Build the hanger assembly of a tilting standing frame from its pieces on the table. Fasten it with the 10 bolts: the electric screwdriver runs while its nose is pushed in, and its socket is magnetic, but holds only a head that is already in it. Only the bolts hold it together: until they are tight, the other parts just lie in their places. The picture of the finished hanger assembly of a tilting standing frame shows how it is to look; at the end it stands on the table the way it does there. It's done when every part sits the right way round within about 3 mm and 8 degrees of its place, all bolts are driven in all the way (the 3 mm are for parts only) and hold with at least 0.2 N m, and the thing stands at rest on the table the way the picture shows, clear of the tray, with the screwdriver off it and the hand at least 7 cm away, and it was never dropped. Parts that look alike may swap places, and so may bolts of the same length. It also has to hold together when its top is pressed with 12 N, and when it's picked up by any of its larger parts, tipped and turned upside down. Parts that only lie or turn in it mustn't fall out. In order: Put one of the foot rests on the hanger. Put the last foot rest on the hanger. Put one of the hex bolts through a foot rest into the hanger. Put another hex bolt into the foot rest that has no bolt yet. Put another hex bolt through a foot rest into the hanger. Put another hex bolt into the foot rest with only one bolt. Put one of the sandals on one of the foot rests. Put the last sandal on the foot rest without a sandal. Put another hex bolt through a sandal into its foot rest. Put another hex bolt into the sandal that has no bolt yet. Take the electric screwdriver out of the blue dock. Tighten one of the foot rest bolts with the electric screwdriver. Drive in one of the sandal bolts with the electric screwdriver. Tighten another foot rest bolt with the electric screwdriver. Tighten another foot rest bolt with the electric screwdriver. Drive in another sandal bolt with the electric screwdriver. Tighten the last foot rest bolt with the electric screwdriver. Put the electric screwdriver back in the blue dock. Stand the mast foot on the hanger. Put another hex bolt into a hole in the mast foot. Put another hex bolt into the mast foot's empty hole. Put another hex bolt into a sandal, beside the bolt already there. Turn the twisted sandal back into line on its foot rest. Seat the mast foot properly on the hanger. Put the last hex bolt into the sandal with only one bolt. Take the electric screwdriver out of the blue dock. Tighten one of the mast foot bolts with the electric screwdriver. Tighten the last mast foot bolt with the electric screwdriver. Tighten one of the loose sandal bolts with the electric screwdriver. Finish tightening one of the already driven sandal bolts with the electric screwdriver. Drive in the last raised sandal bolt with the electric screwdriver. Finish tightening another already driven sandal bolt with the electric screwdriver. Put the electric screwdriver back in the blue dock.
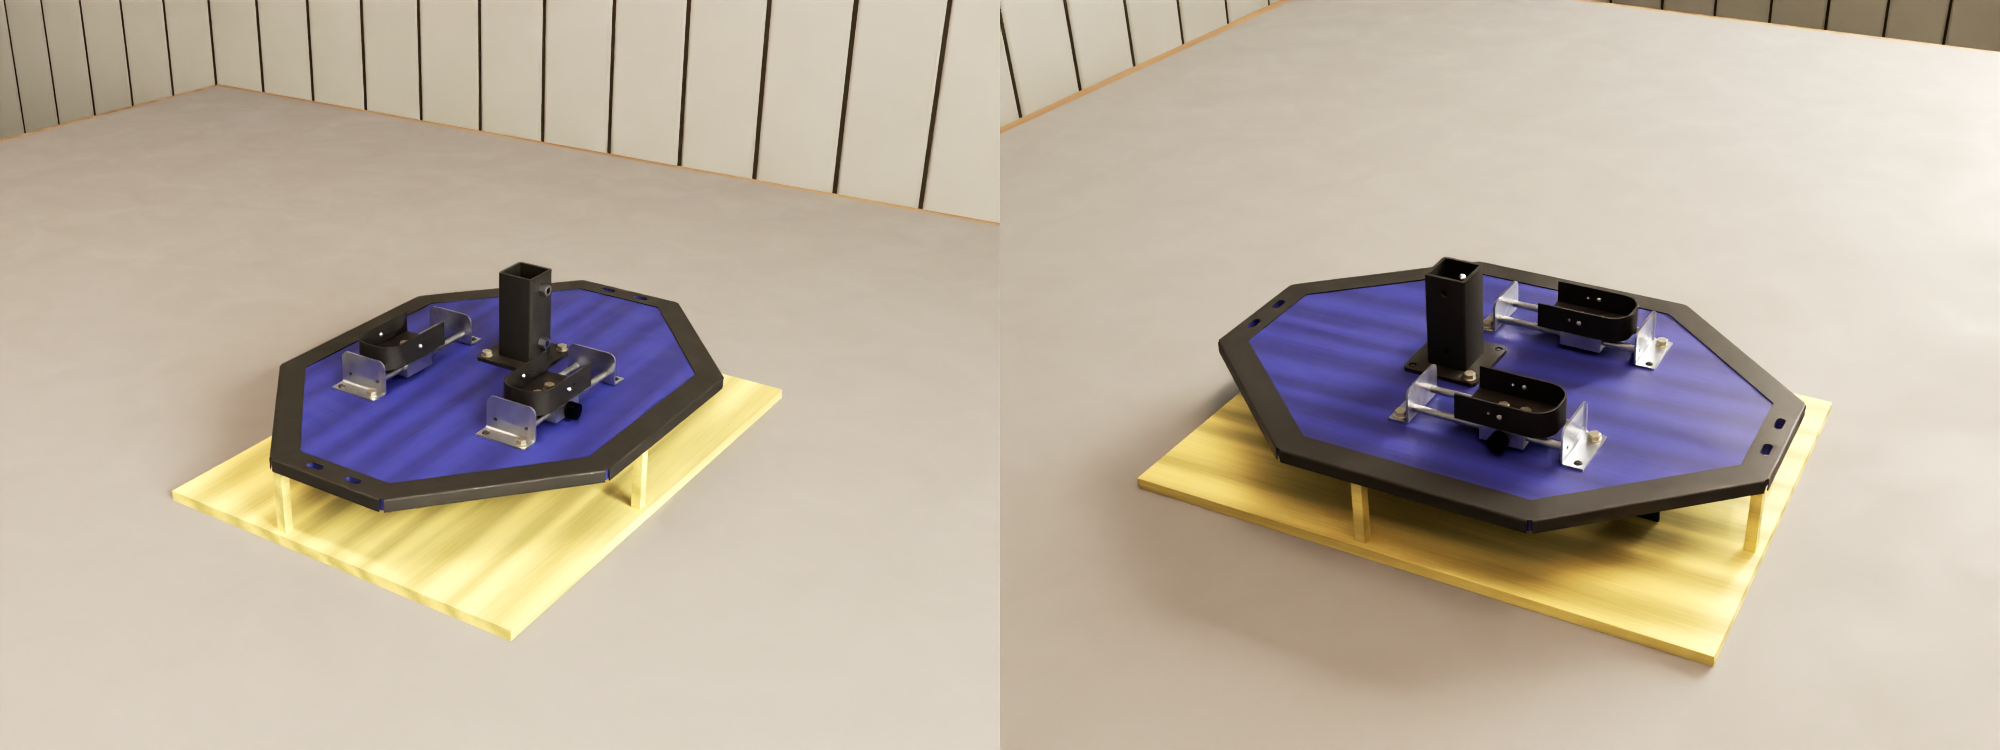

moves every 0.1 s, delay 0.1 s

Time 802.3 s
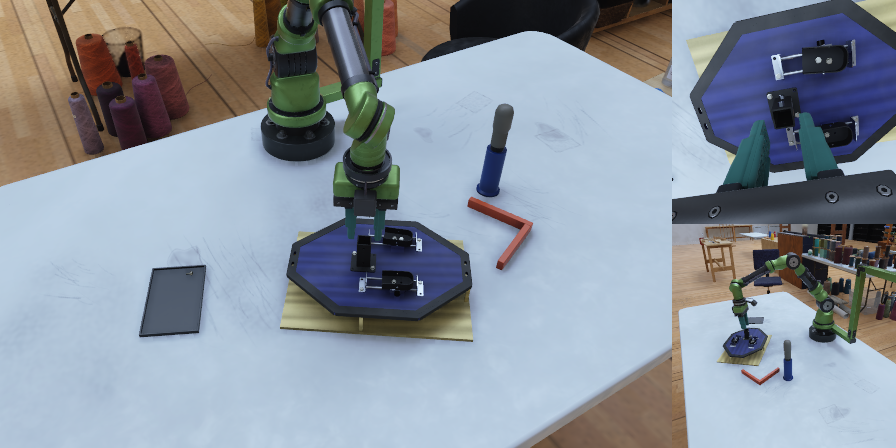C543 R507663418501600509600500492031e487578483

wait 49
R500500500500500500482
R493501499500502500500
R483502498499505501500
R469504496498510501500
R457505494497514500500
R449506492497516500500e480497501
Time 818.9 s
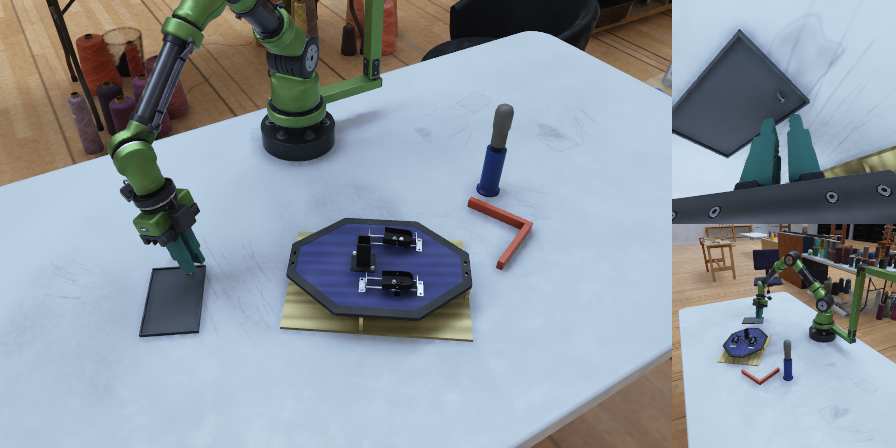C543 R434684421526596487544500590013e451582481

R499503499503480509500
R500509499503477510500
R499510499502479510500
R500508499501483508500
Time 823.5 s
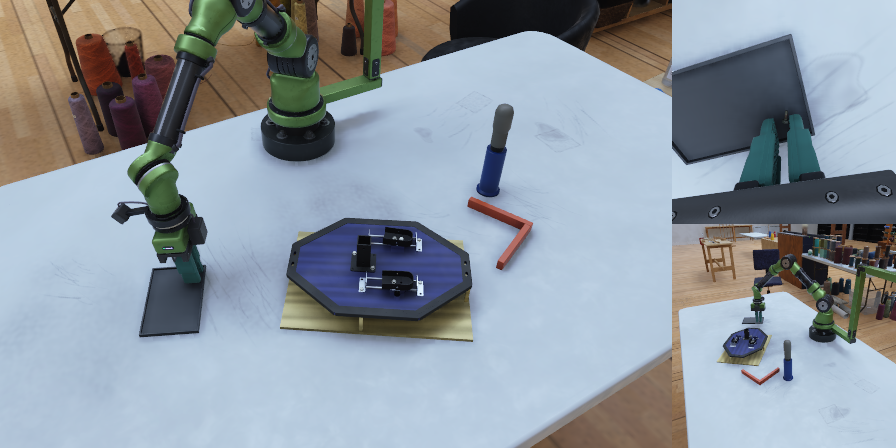C543 R433691421509600500500500600013e454586476

R499500497
R499501499
R499502502
R499503502
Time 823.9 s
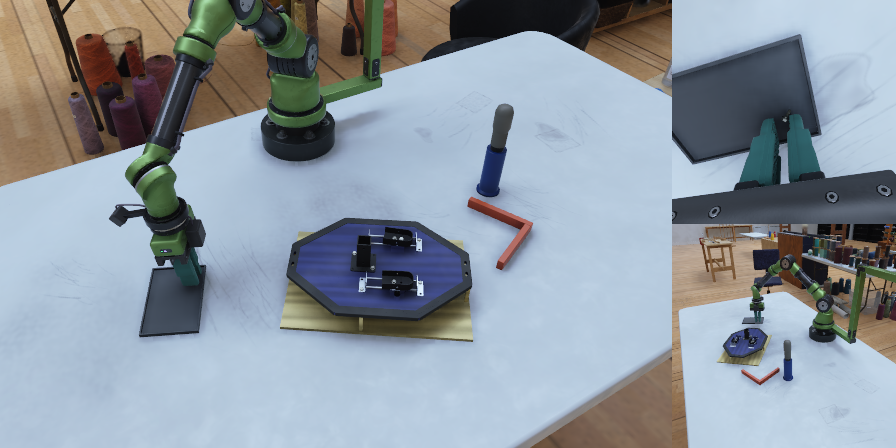C543 R432691419509600500500500600013e454586475

R500503501
R500502500
hold
R500500500500501500495
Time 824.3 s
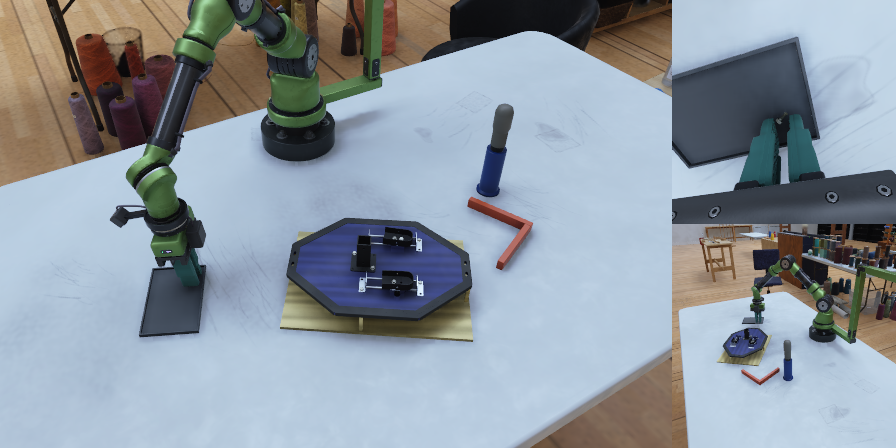C543 R432692420509600500500500600014e454587475

hold
R500500500500500500495
hold
R500500500500500500497
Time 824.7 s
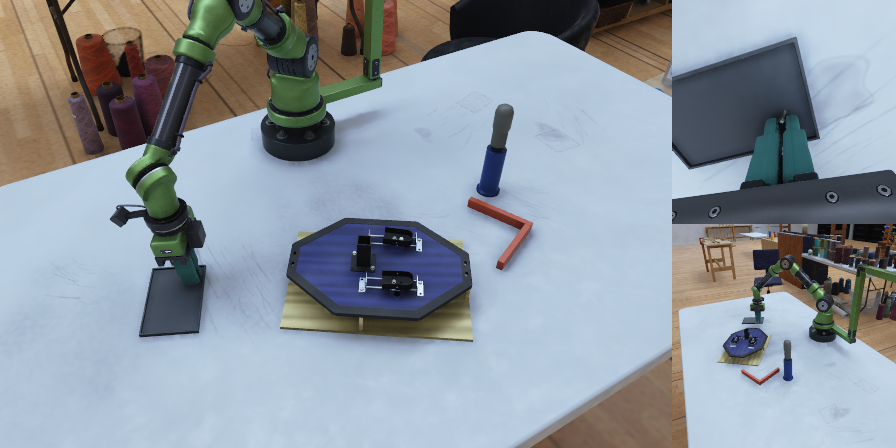C543 R432692420509600500501500600007e454587475

hold
hold
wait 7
R500495500
R502486499500502500500
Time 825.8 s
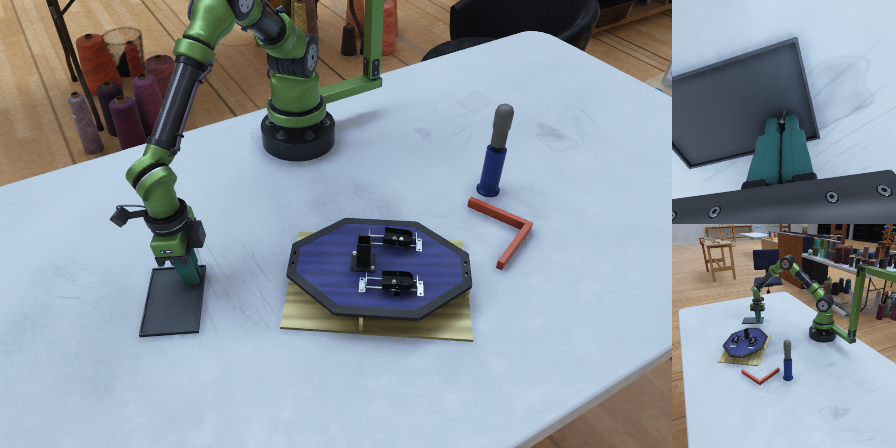C543 R432691420509600500501500600006e454586475

R507480499500509500500
R514483499500518500500
R520489500500526500500
R523492499500529500500
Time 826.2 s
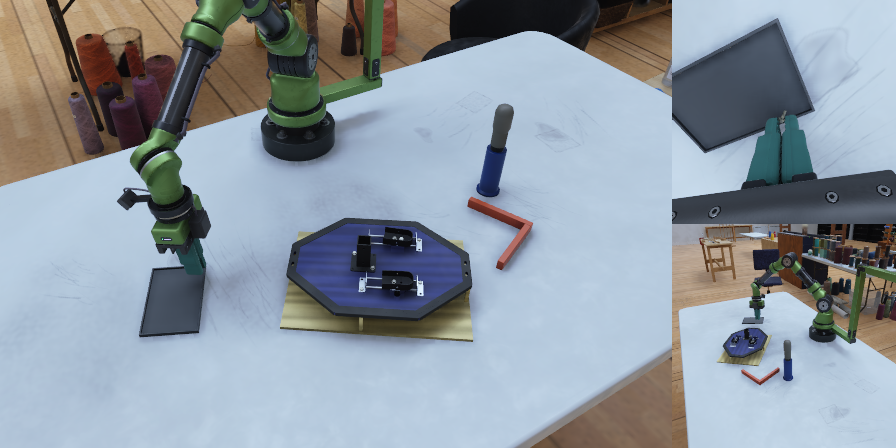C543 R436685420509600498520500598006e457583478

R523494499500529500500
R523495499500529500500
R524495500501530500500
R524495501501530500500e524495504
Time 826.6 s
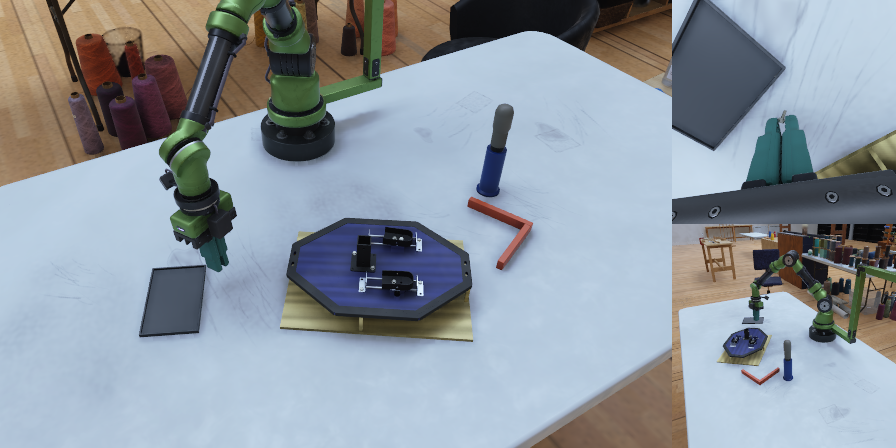C543 R446682419507600494559500580006e465579480

R524494500500530500500
R523494500500530500500
R522494500500530500500
R523494500500529500500
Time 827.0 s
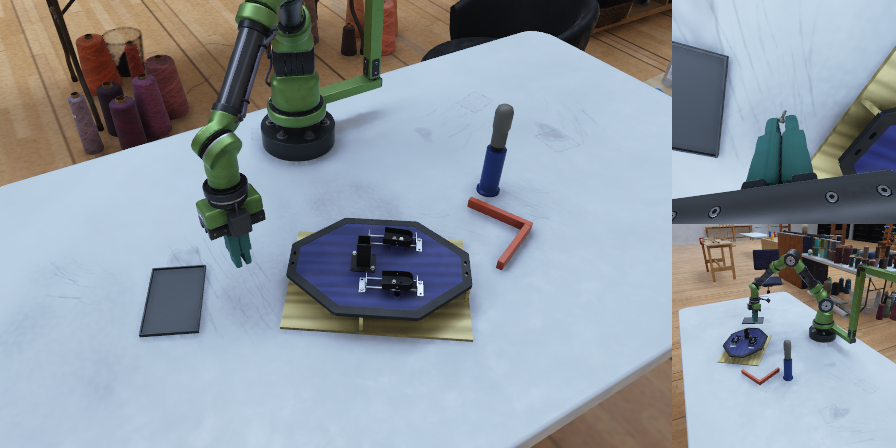C543 R456680420504600492588500547006e475577482

R523495500500529500500
R523496500500530500500
R523495500500530500500
R523495500500530499500
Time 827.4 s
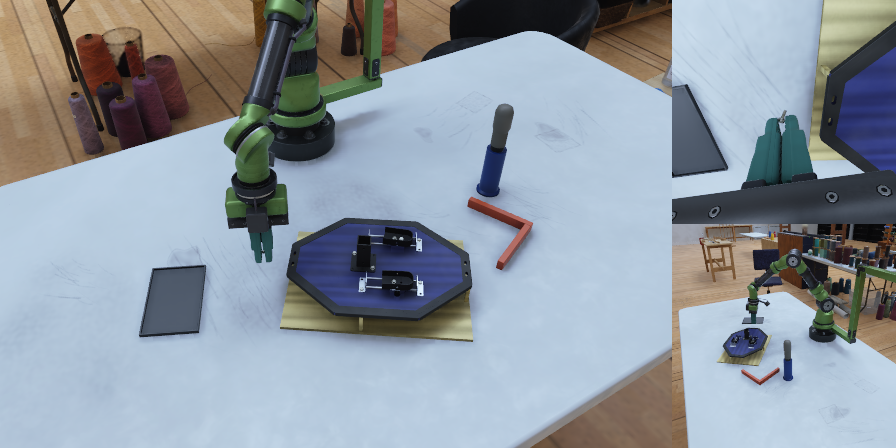C543 R466678420500600491600500505006e484576485

R522495501500530499500
R522494501500530500500
R523495501500529500500
R523496501500528500500e524505505
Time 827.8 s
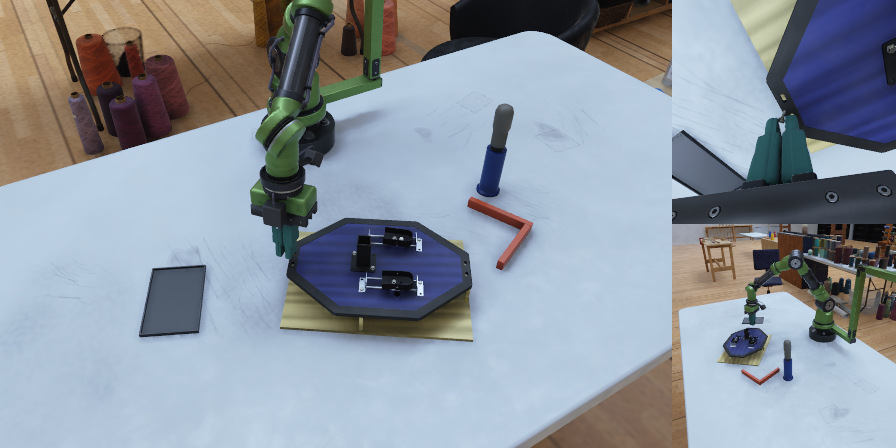C543 R476675420497600492592499461006e492576488

R519500500500525500500
R513505500500517500500
R506508500500509500500
hold
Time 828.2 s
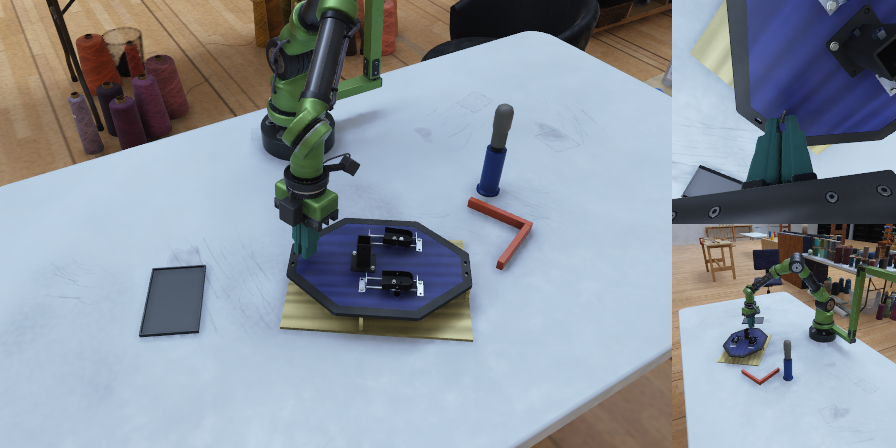C543 R483676420495600493576500435006e501578489

R501502500500501500500
hold
R500500500
hold
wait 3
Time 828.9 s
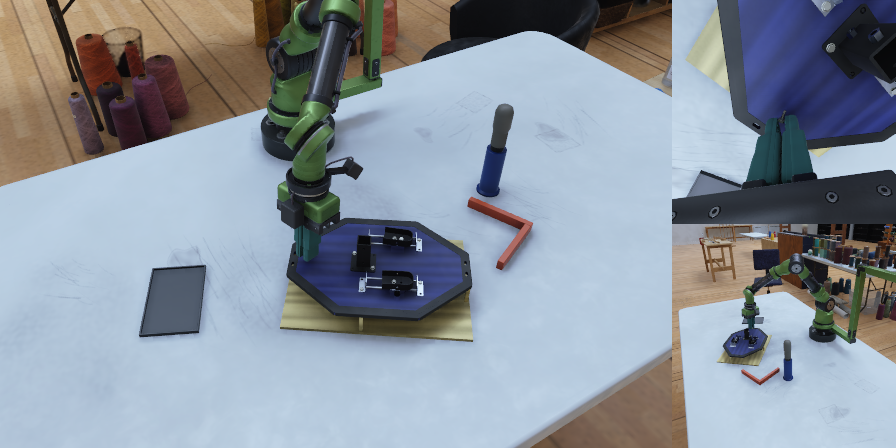C543 R483677420495600493575500433006e502579489

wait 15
R500501500500502500500
R499502500500505500500
R499503501500508500500
R499504502500510500500
R498504502500511500500
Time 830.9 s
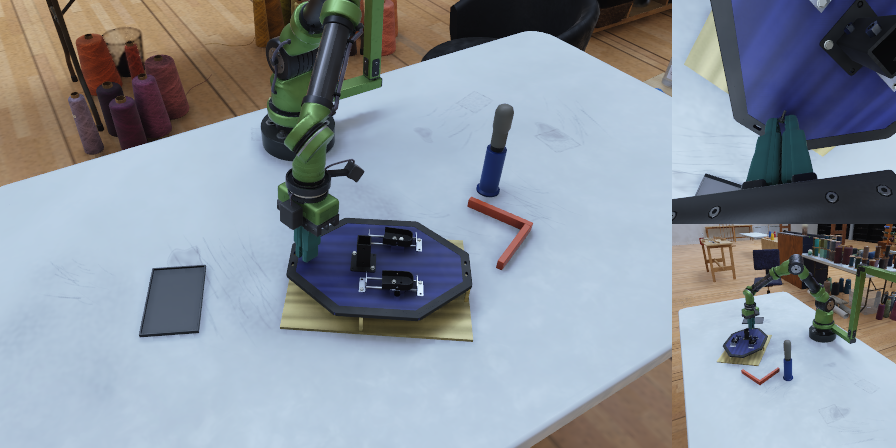C543 R483678420494600494570500429006e502580488

R498504502500509500500
R499505501500506500500
R500506500500503500500
R500505500
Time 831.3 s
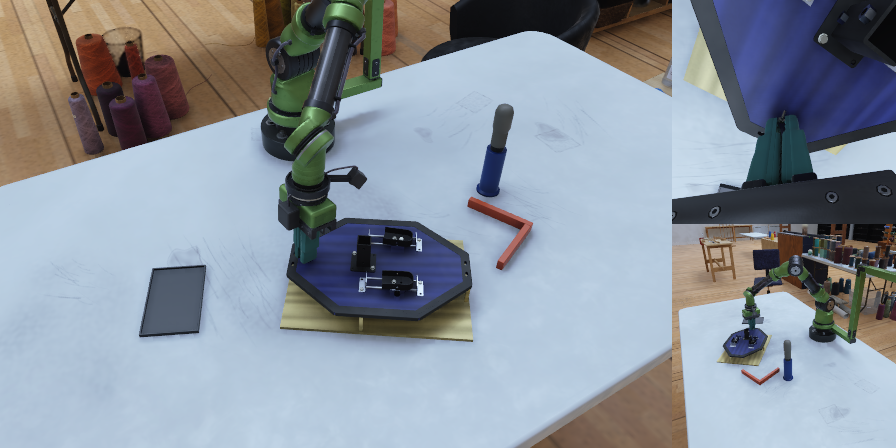C543 R483679421493600495560500420006e504581488

R500502500500500500514
hold
hold
hold
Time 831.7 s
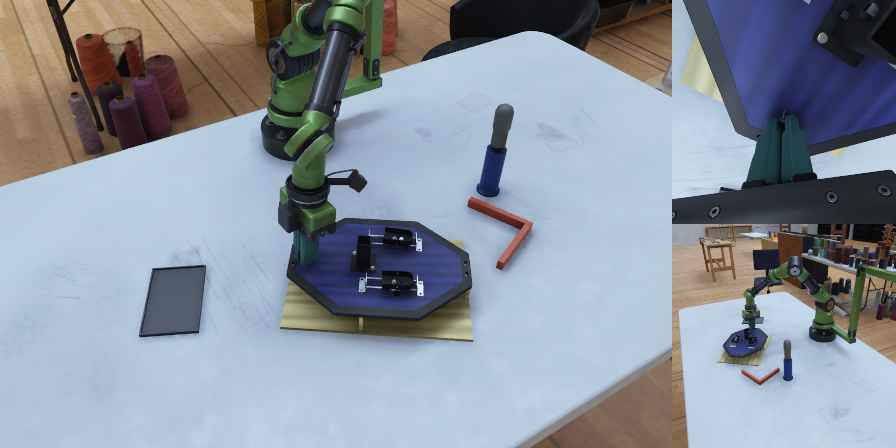C543 R483681421493600495559500420006e504581487

hold
hold
hold
hold
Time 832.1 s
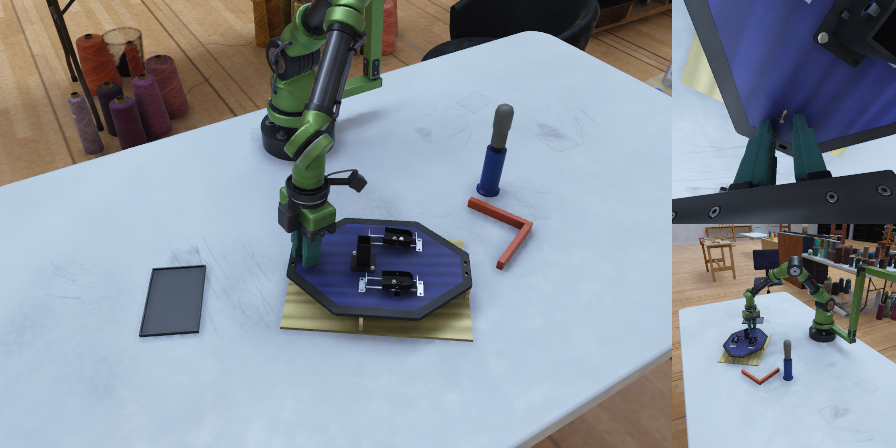C543 R482681421493600495559500420020e504581487

hold
hold
hold
hold
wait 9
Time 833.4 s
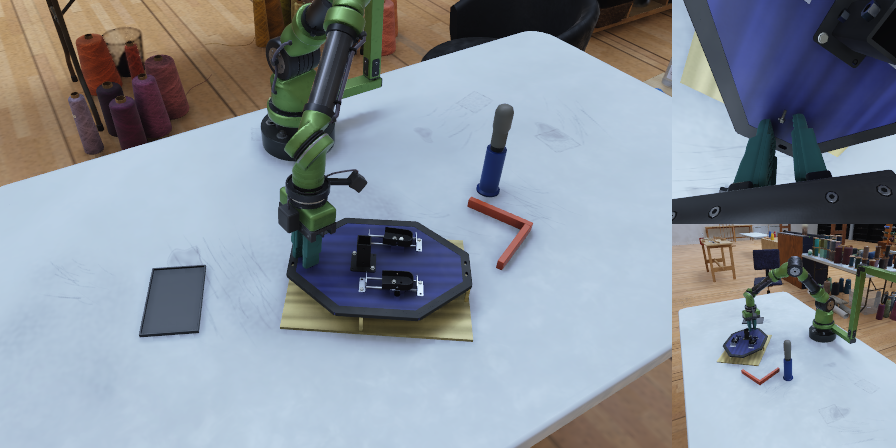C543 R483681421493600495559500420020e504581487

R501500500502501497500
R502497501507504490500
R502495501511507483500
R502494500514509478500
R503495500516511474500
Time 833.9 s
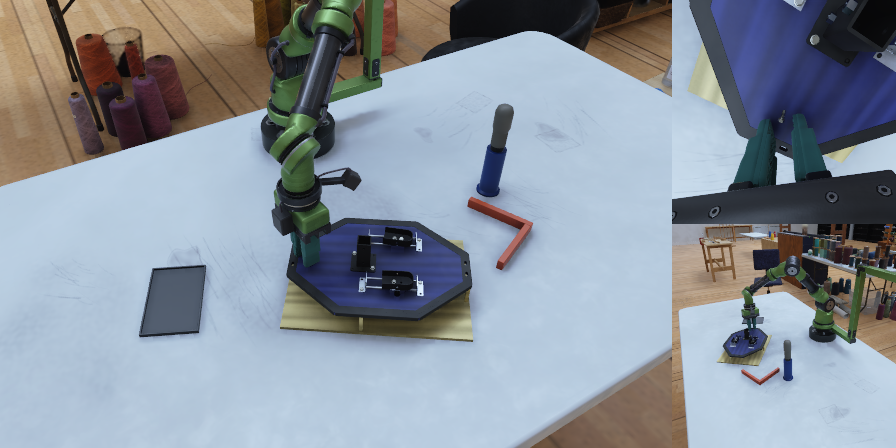C543 R483679421507600504555499416020e499582483

R503494501516512470500
R503494501515513467500
R502495501514513464500
R502497501513513463500
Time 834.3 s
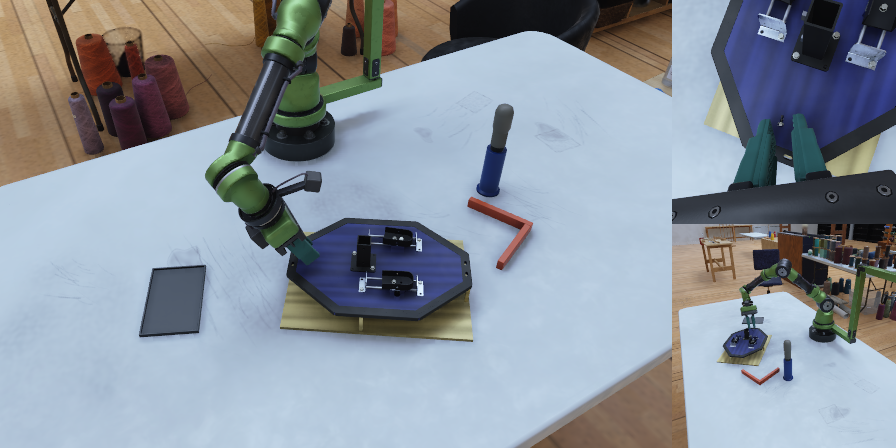C543 R485677421555580522537500407020e478591468

R501497501511513463500
R500498501509513465500
R500499501507512467500
R501500501506511470500
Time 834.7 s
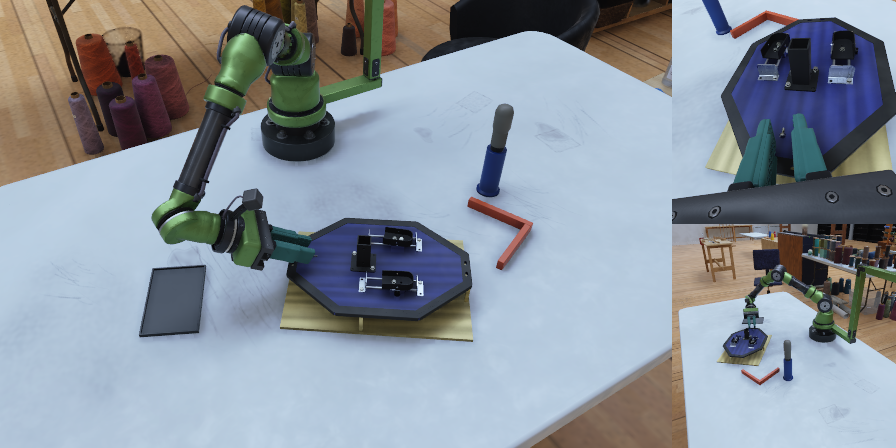C543 R484676422588543519521499402020e463600462

R500501501504509474500
R500502501502507481500
R500501500501503490500
R500500500
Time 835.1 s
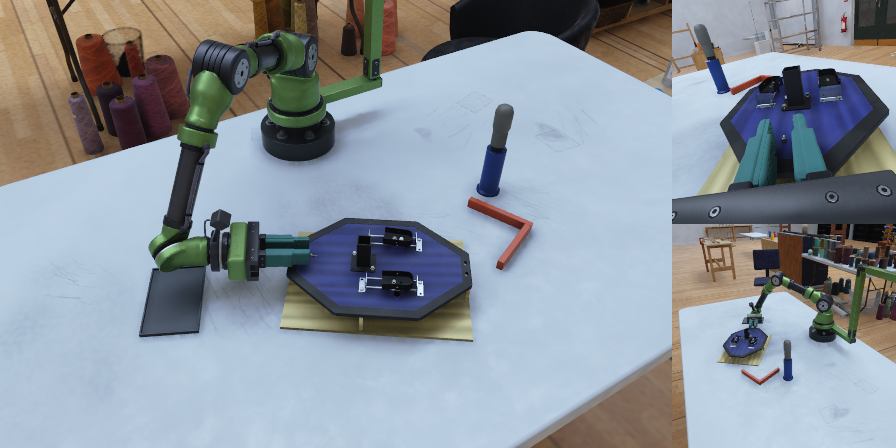C543 R484676422600506507507500400020e450611460

hold
hold
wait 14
R501501501
R503501502
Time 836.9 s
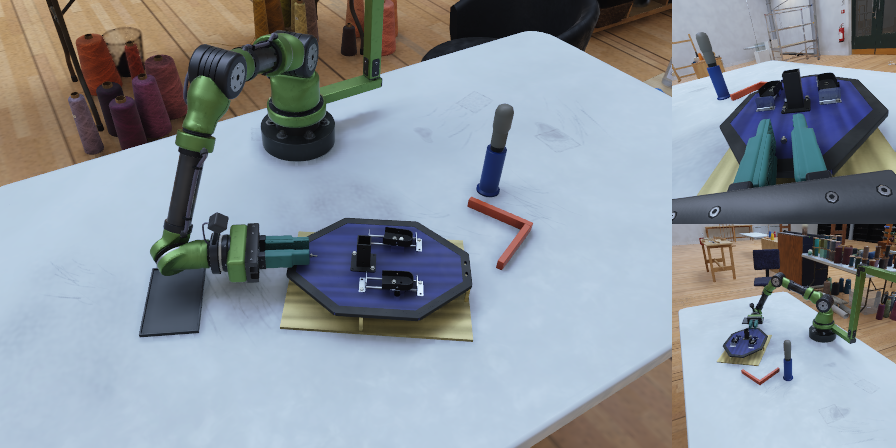C543 R484676422600503507507500400020e449612460

R504502502
R503503502
hold
hold
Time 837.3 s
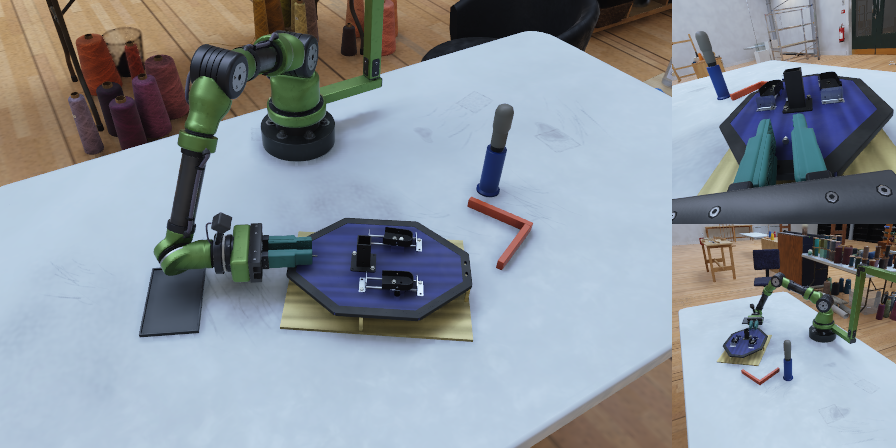C543 R486677423600503507507500400020e450612460

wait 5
R501500500500500500480
hold
hold
hold
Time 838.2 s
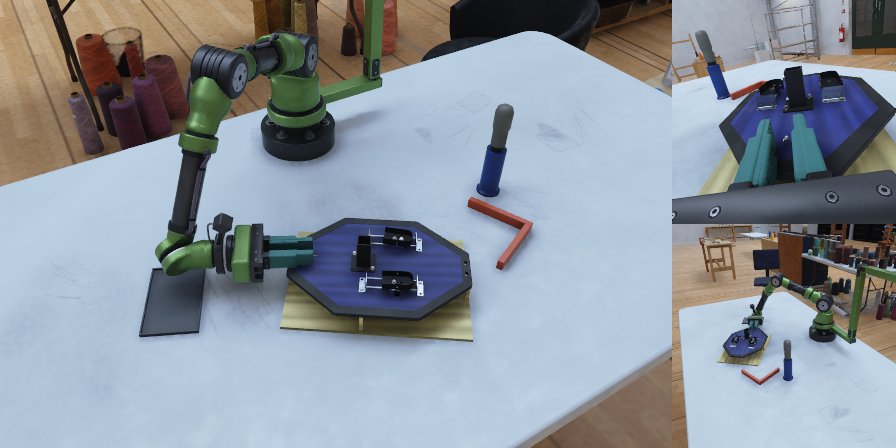C543 R486677423600503507507500400020e450612460

hold
hold
hold
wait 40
R500494500499497502500
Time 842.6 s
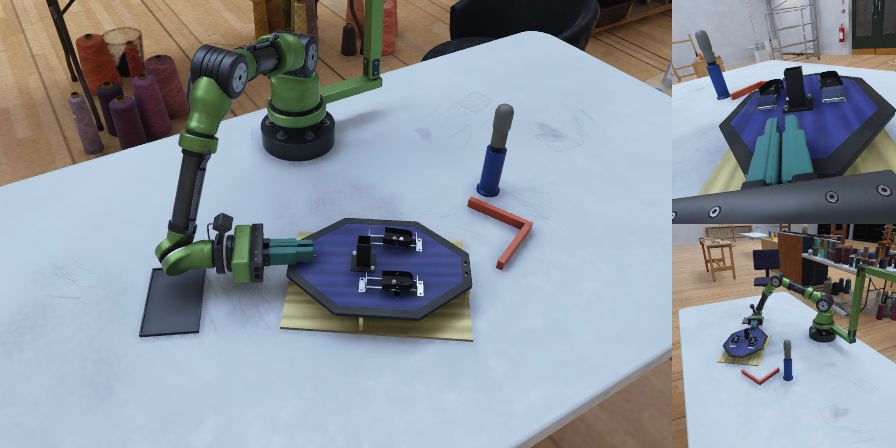C543 R486677423600503507507500400006e450612460

R501486501499494504500
R503484503499487509500
R504487506498481513500
R504489507496477515500
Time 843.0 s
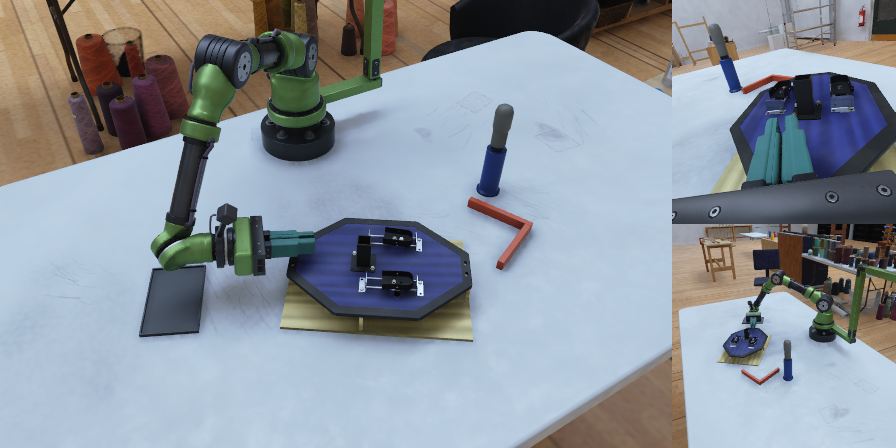C543 R487672424597513520521500402006e452608461

R503490507494476515500
R502491507492476515500
R502490506491476514500
R502490506490476514500
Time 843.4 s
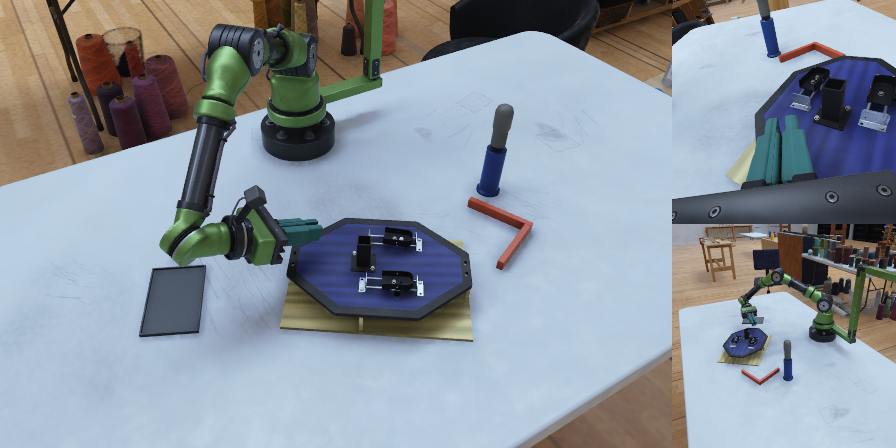C543 R488668427579537549553499415006e457604461

R502489505490476513500
R502489504489476512500
R502489503487476510500
R501489502486476509500
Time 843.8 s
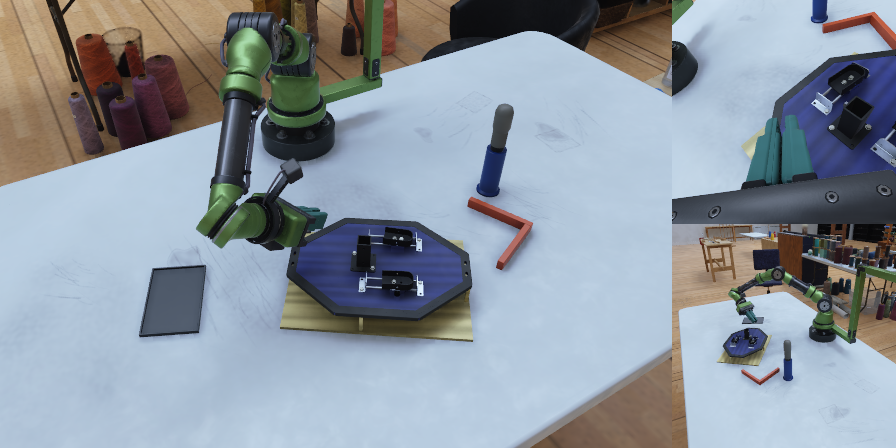C543 R489662429545561565582499443006e466598464

R501489501485476508500
R502489500485476507500
R502489500485476505500
R502489499484476503500
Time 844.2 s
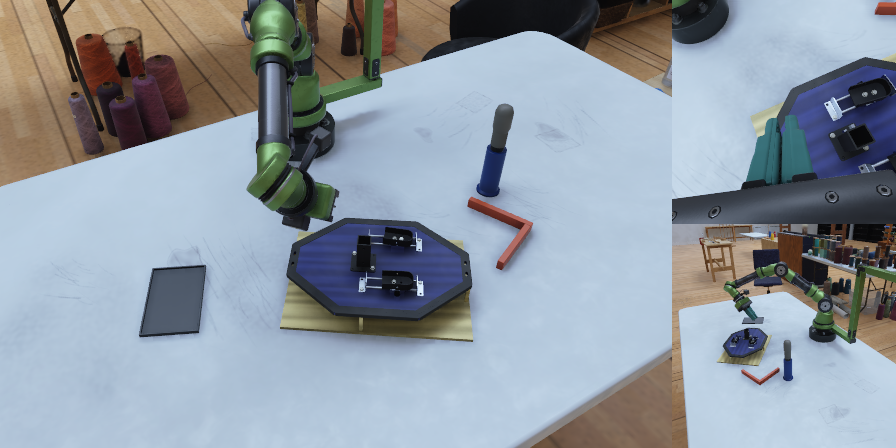C543 R490658429519577561596500471006e472592467

R503489498483476502500
R504488498483476501500
R504488498484476500500
R505488498484476498500
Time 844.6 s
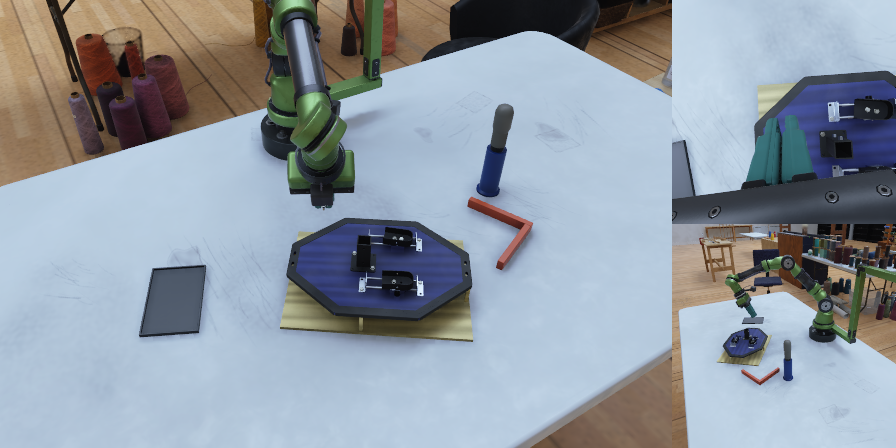C543 R491653429498590543600499507006e477582476

R505488497484476496500
R507488496485475495500
R507489496487475495500
R508492496489474494500
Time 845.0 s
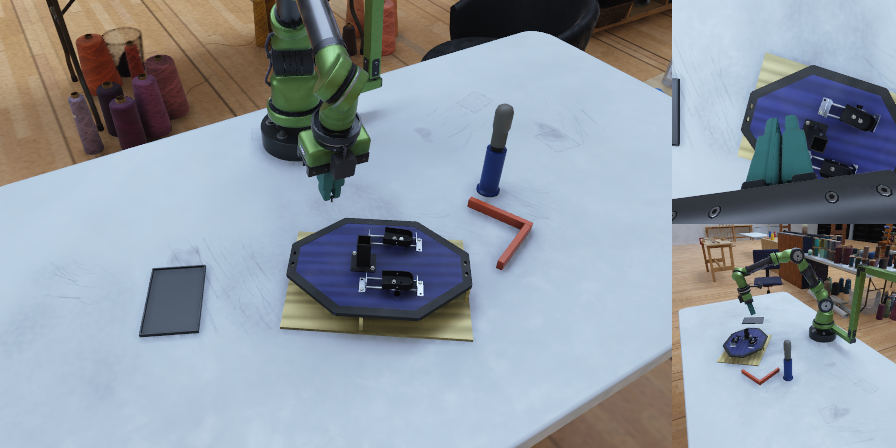C543 R494648427492598519590499543006e477573488

R509495495492473495500
R509498495495472497500
R510501494498472498500
R510505493500471500500
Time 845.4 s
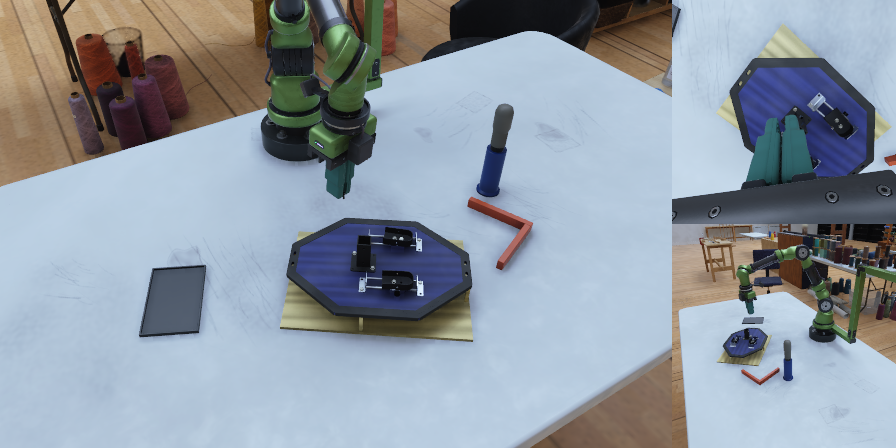C543 R497647425493600505565501576006e476570494

R510509492500471503500
R510510492500472505500
R510511492501472506500
R510511491500472507500
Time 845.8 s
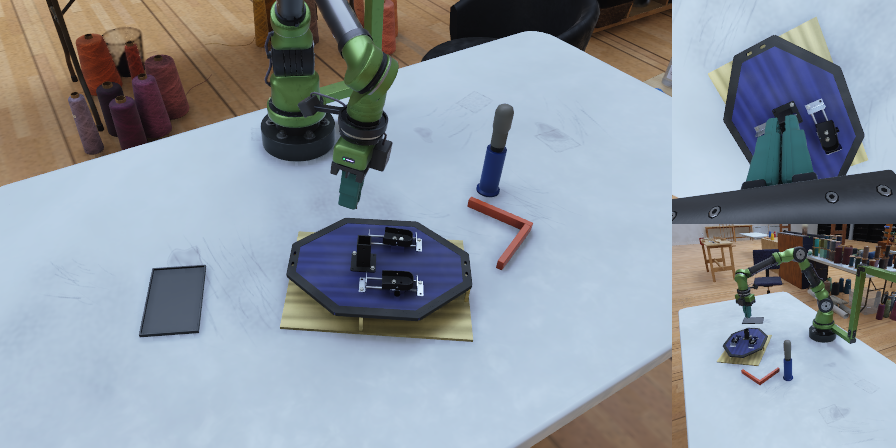C543 R501650422487599502528502596006e478572490

R510511490499472507500
R510511489499472507500
R510511489499472507500
R511510489497472506500
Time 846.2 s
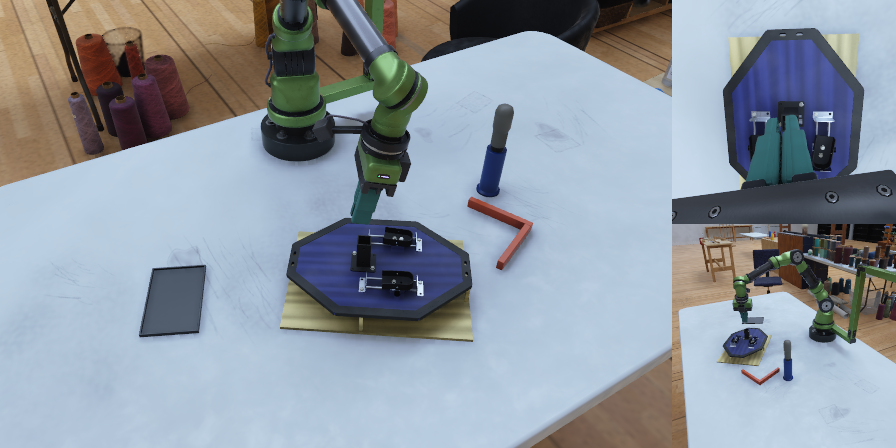C543 R506655418477597494486503599006e481575486

R512510489496472506500
R513511489496472506500
R513513489496472505500
R513512489495472504500
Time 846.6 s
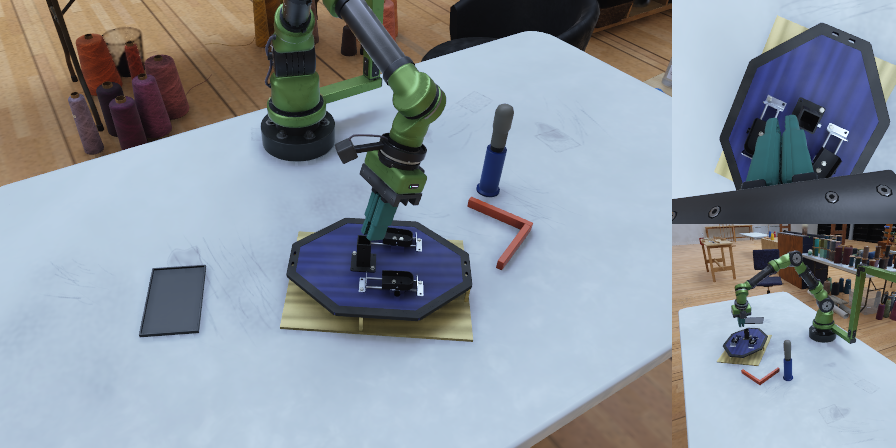C543 R512661412475594476442505581006e484577484

R513511490494472504500
R513511490494472504500
R513511489494472503500
R513511489494473502500
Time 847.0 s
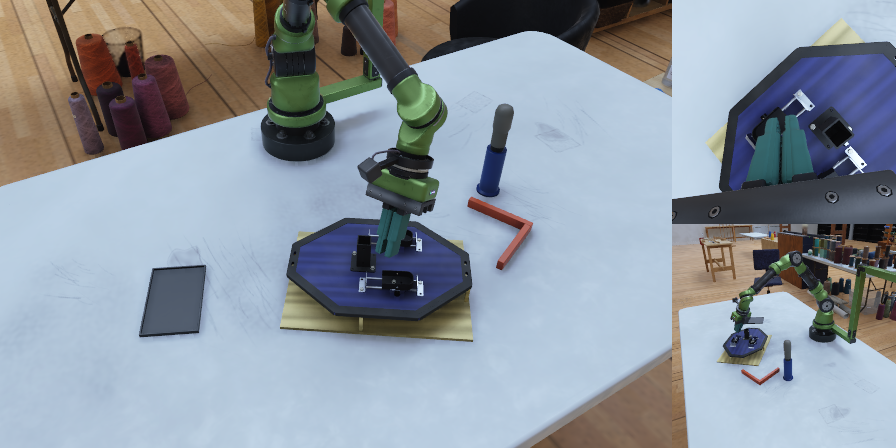C543 R516665408481590461416506554006e484576484

R514511490494474501500
R511512493495480500500
R506512495497488500500
R503508498498494500500
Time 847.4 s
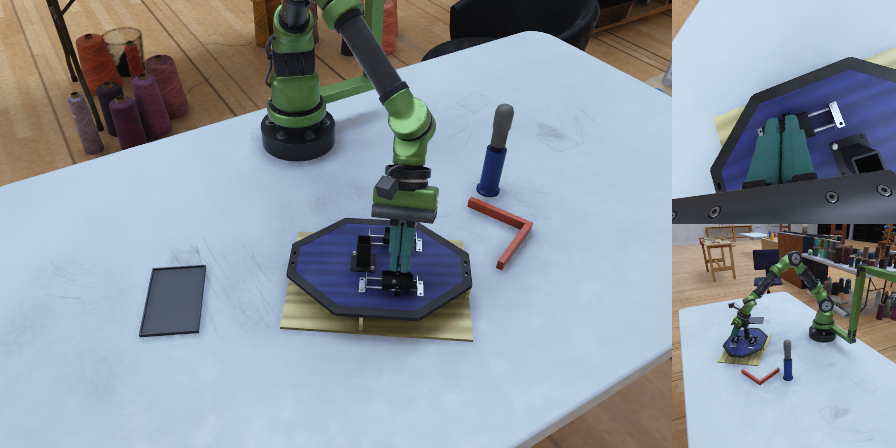C543 R521670404495586450403508523006e483577483

hold
R500500500
hold
hold
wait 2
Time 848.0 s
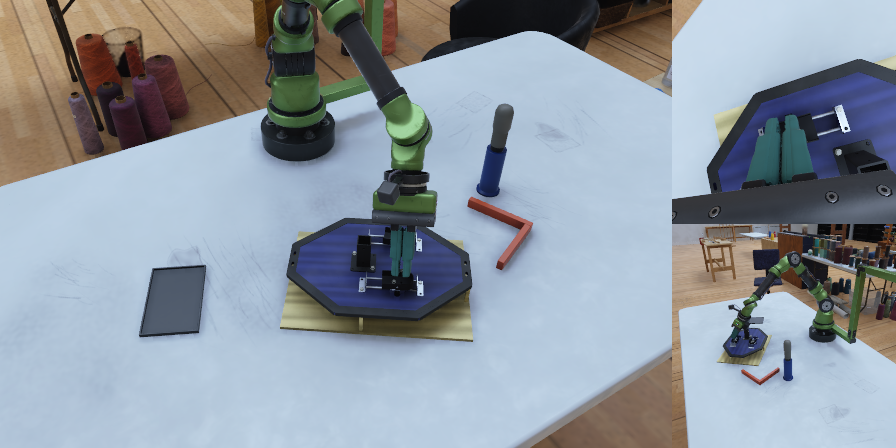C543 R522671404497586449402508520006e483577483

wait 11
R500502497
R500505495
R499506496
R499505498
R500504500500501500500
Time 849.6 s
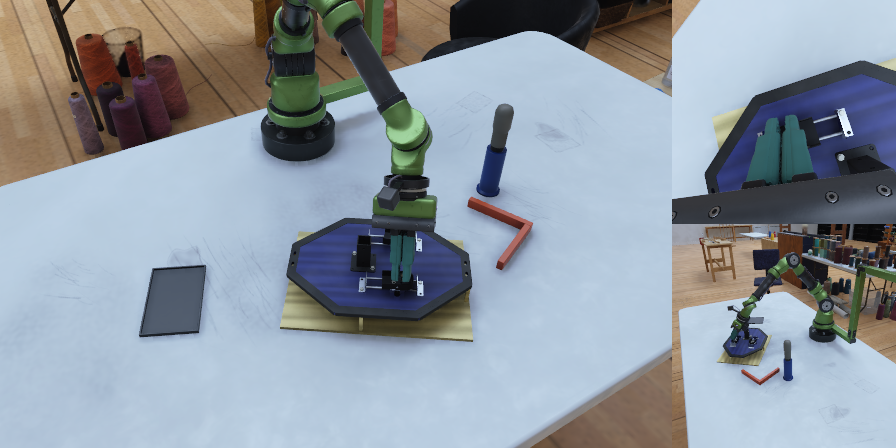C543 R522673403497586449402508520006e483579481

R500504500
R500503500
R500502500
hold
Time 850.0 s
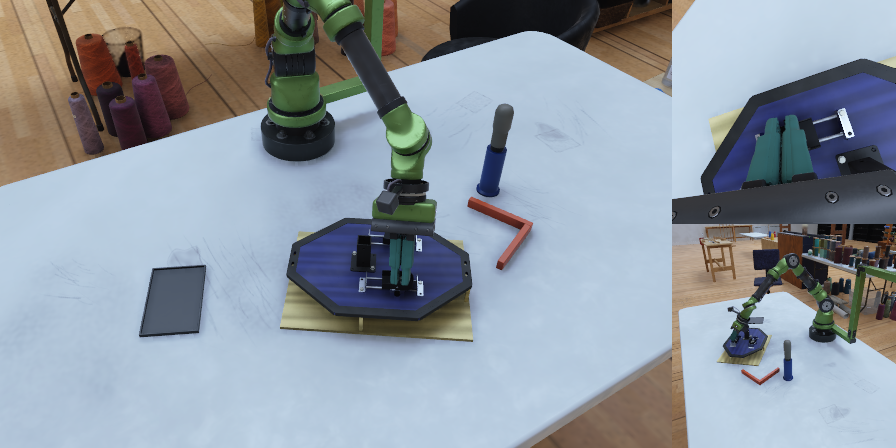C543 R521675402496586449403508521006e484579480

R500501500
hold
hold
hold
hold
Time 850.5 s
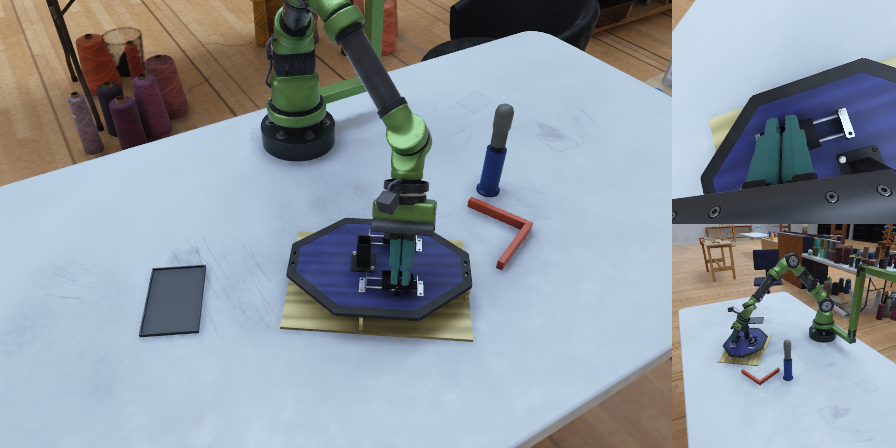C543 R521675402496586449403508521006e484579480

R500500500
R500499501
hold
R500500502
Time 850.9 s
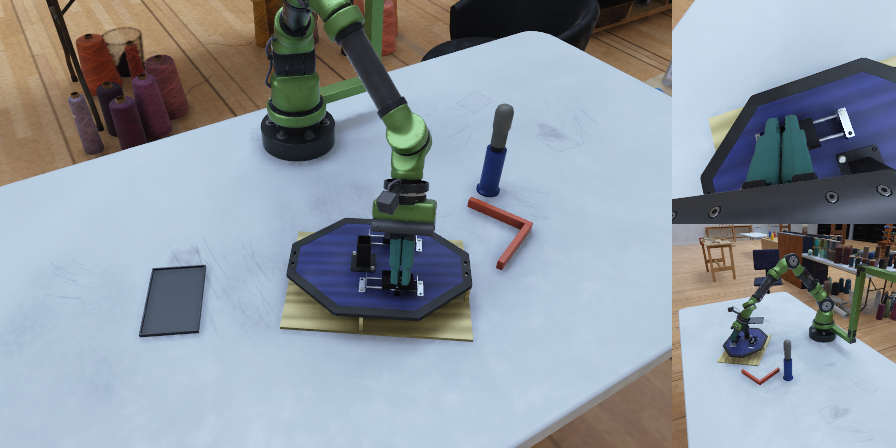C543 R521675403496586449403508521006e484579481

R500501501
R500501500
R500502500
hold
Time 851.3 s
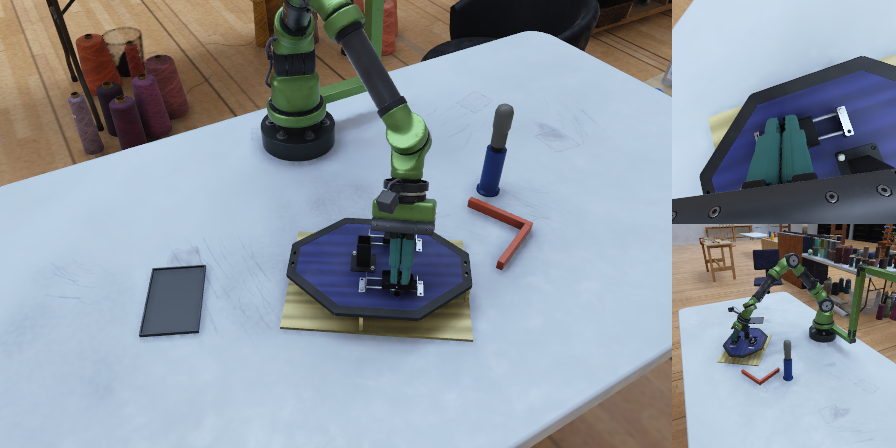C543 R521675403496586449403508521006e484579481

R500501501
R500500502
R500500502
hold
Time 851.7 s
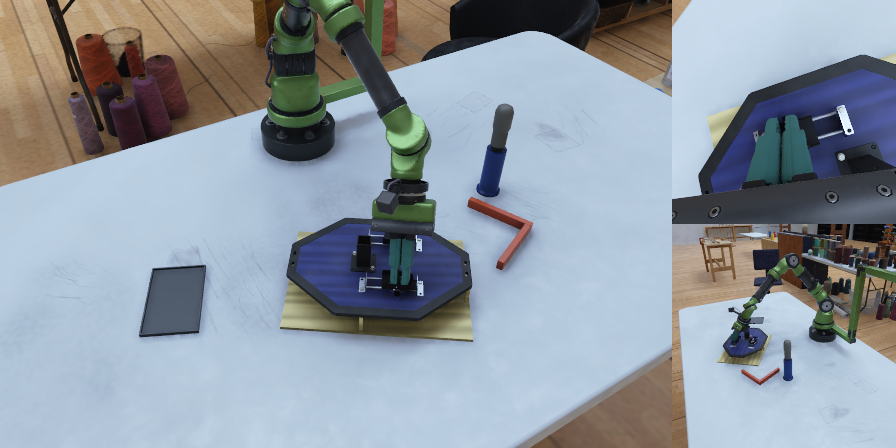C543 R521675403496586449403508521006e484579481

hold
hold
R500501500
hold
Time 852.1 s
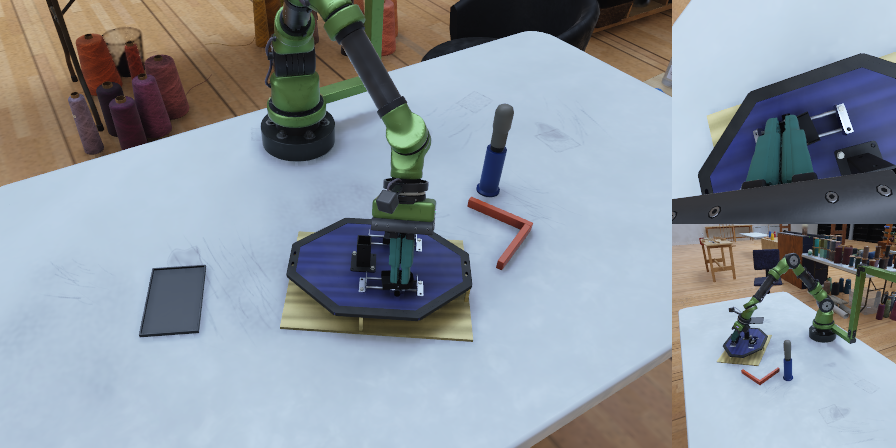C543 R521675404496586449403508521006e484579481

hold
hold
hold
hold
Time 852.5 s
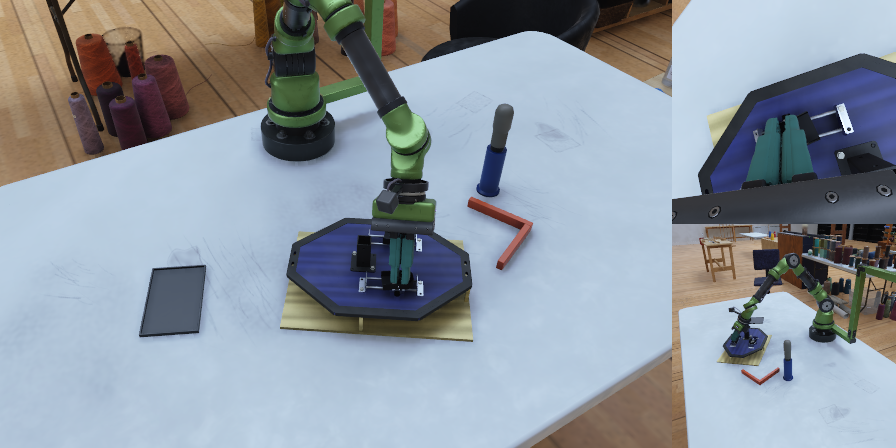C543 R521675404496586449403508521006e484579481

hold
hold
hold
hold
